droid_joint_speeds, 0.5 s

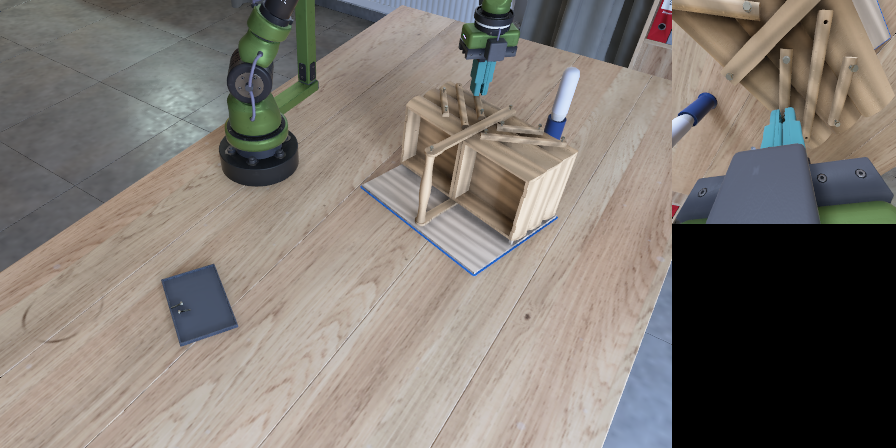R joints -38 23 -6 87 -22 84 54, 371 247 956, -1 0 -100, -72 -69 0, 5. Camera 708 -728 1533, -41 59 -69, 82 57 1

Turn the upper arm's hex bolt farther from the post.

[0.00, 0.00, 0.00, 0.00, 0.00, 0.00, 0.00, 0.79]
